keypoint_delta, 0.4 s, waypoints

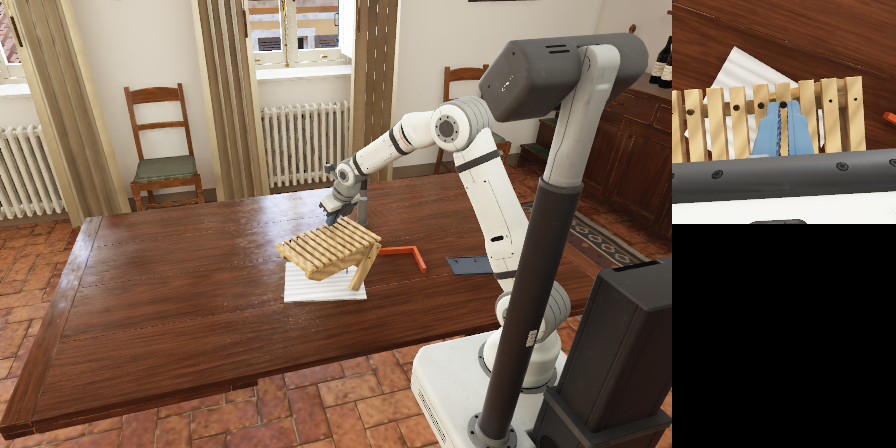R -16 681 1185, -27 89 36, 78 -2 63, 6. Base. Camera 874, 0 50 86, 100 0 0

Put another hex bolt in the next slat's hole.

R500502500505501503496501496 B500500500
